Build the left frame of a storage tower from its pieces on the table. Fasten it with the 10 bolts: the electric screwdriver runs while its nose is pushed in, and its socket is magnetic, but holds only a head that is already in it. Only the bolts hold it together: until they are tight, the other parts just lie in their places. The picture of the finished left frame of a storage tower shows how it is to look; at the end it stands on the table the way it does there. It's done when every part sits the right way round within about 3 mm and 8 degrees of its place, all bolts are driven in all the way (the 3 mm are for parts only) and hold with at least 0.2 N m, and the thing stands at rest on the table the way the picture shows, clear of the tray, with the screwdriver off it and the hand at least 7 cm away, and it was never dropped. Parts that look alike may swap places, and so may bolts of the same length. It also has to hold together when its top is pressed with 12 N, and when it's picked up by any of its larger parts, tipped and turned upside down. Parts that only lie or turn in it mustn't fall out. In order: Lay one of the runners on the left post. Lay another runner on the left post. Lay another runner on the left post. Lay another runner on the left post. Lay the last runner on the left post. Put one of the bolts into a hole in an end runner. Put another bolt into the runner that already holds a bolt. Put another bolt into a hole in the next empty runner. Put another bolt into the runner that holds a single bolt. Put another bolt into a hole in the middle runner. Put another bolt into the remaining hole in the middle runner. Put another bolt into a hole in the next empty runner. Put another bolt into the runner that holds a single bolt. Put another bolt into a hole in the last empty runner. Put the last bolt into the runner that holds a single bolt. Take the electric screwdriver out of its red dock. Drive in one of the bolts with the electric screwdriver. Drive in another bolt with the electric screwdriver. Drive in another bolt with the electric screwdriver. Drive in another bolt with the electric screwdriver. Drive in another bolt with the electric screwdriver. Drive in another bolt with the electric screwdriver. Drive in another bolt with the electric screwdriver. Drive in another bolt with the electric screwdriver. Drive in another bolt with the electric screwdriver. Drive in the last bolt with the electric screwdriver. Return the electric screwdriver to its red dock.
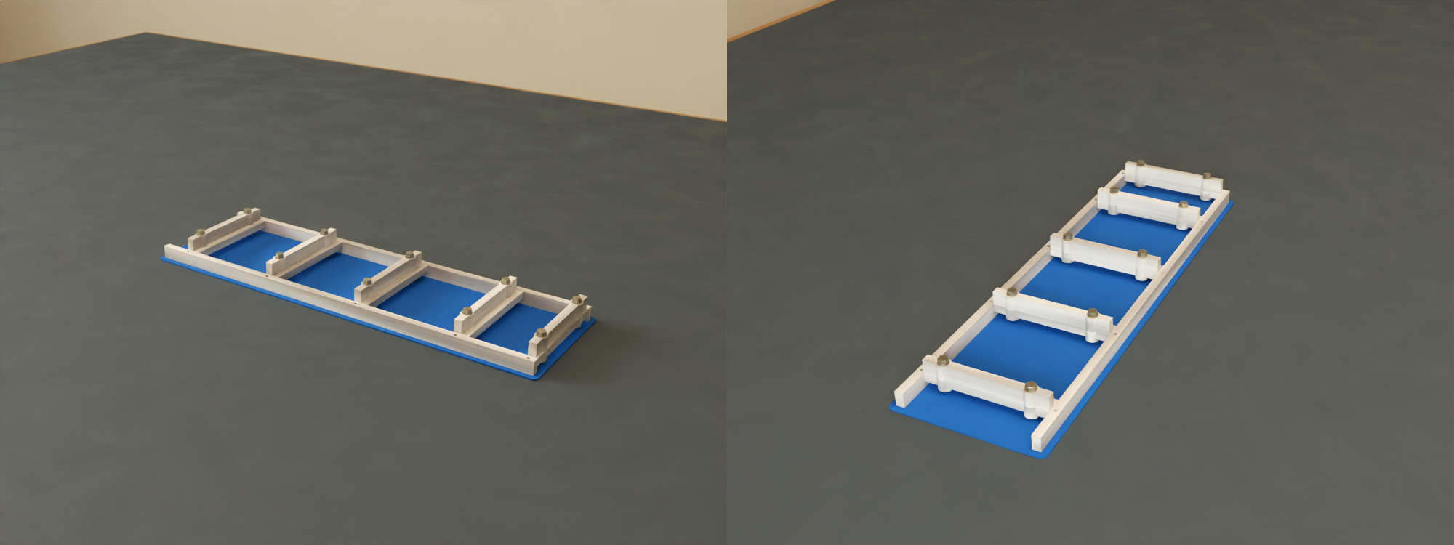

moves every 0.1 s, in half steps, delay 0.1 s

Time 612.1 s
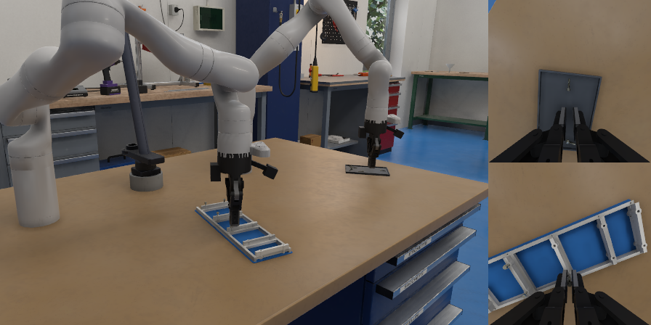C515 R498592465499600496510496401006e444491414 L615593596499600500489500401010e568455619

hold
hold
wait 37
R500508500
R500504500
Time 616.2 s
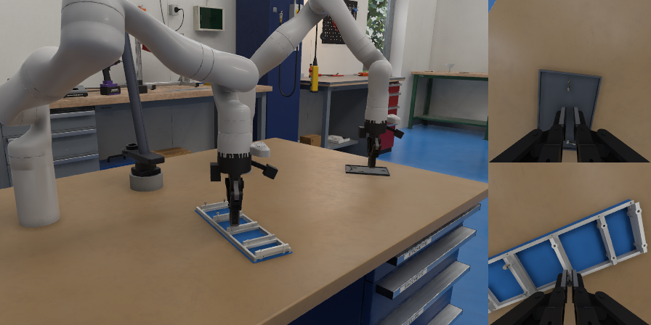C515 R498592465499600496510496401006e444491414 L615593596499600500489500401010e568455619

R500502500
R501500501500500500500
hold
R501502501
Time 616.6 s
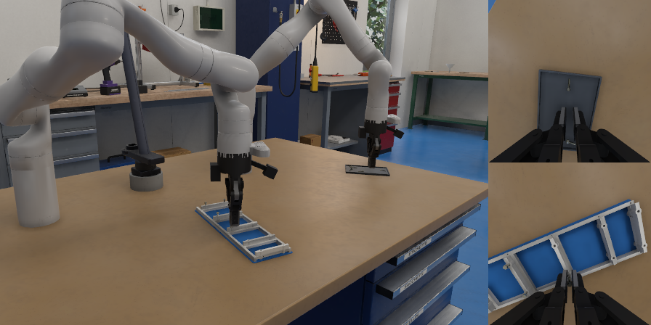C515 R498592465499600496510496401006e443491414 L615593596499600500489500401010e568455619

R501504501
R501506501
R501508501
hold
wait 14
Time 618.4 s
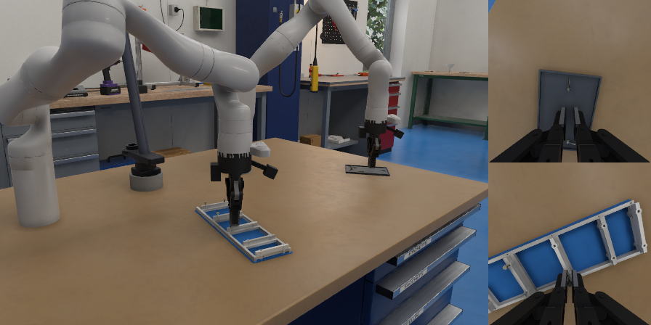C515 R498592465499600496510496401006e444490414 L615593596499600500489500401010e568455619

hold
hold
hold
hold
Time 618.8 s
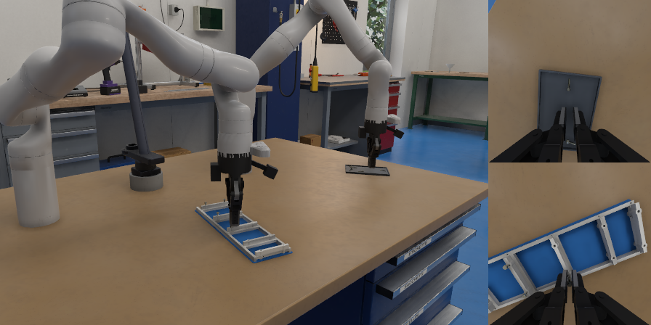C515 R498592465499600496510496401006e444490414 L615593596499600500489500401010e568455619

hold
hold
hold
hold
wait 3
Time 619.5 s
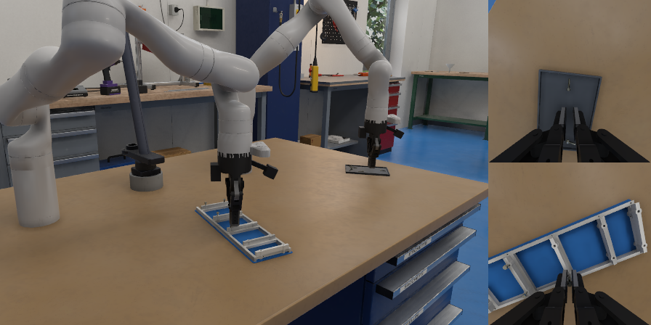C515 R498592465499600496510496401006e444490414 L615593596499600500489500401010e568455619

hold
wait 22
R501506501
R500502503
R500500503e498506496
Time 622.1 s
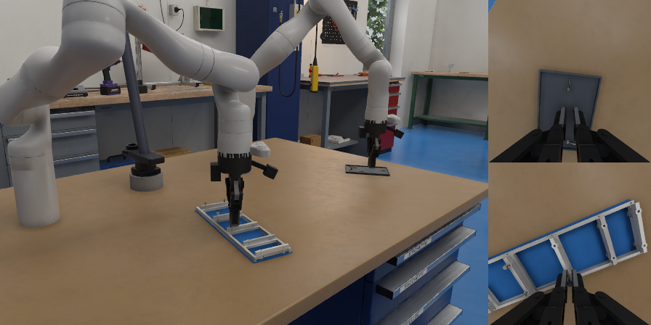C515 R498592465499600496510496401006e444490414 L615593596499600500489500401010e568455619

hold
hold
R499502499
R499504499
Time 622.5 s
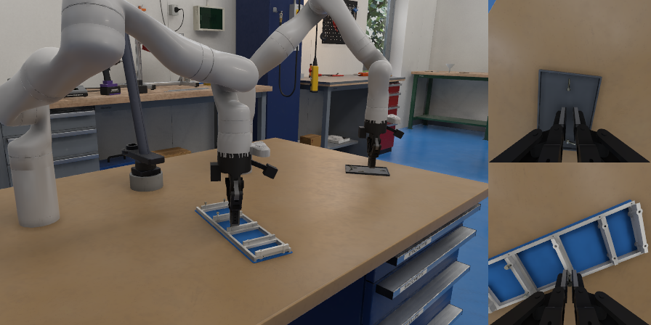C515 R498592465500600496510496401006e444491414 L615593596499600500489500401010e568455619

R499506499
hold
hold
hold
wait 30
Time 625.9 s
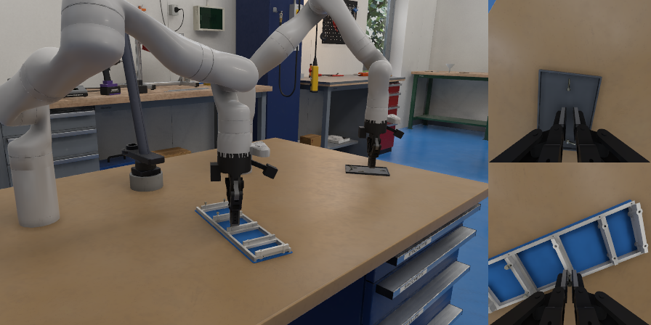C515 R498592465500600496510496401006e444491414 L615593596499600500489500401010e568455619

hold
hold
hold
hold
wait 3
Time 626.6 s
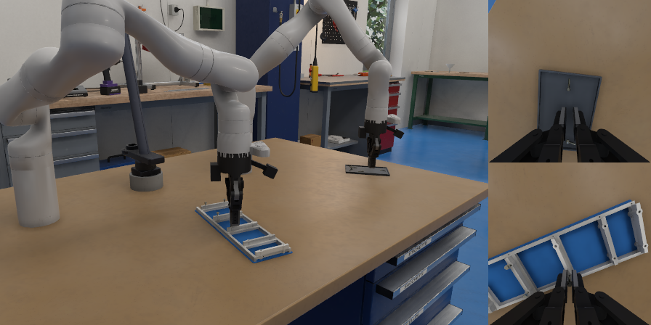C515 R498592465500600496510496401006e444491414 L615593596499600500489500401010e568455619

hold
hold
hold
hold
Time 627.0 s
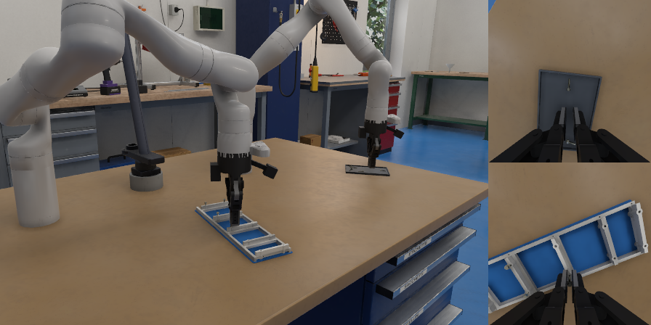C515 R498592465500600496510496401006e444491414 L615593596499600500489500401010e568455619

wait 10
R499504499
R499500499
hold
R497498497
R500500497
R501504499
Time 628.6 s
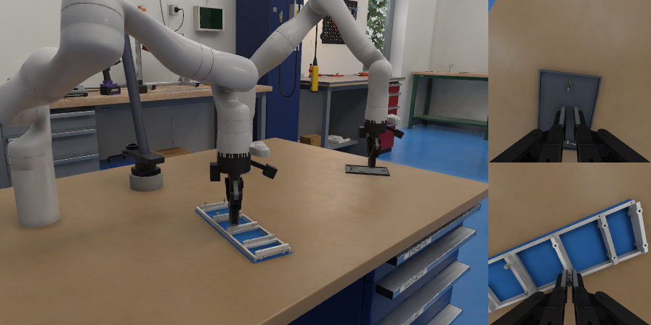C515 R498592465499600496510496401006e443491414 L615593596499600500489500401010e568455619

R500506500
R499506501
hold
hold
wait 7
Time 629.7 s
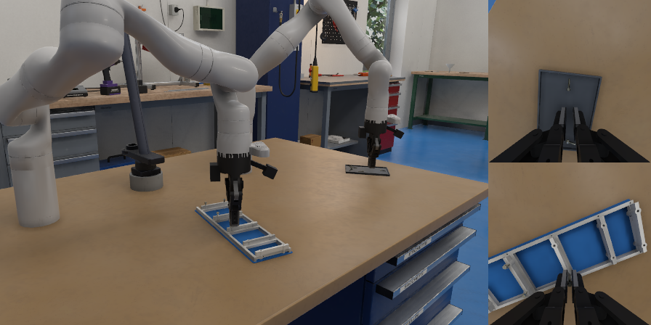C515 R498592465500600496510496401006e443491414 L615593596499600500489500401010e568455619

hold
hold
hold
hold
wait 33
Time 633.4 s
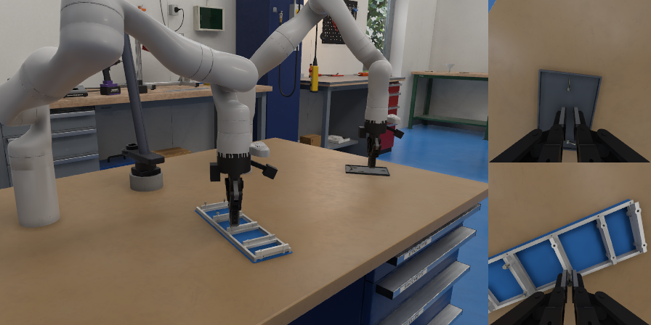C515 R498592465500600496510496401006e443491414 L615593596499600500489500401010e568455619

hold
hold
hold
hold
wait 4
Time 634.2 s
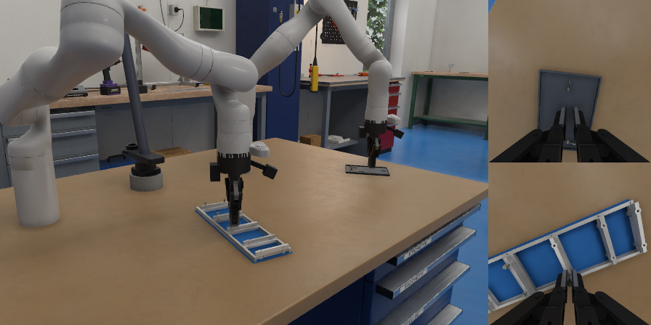C515 R498592465500600496510496401006e443491414 L615593596499600500489500401010e568455619

R499504501
R499500501
hold
hold
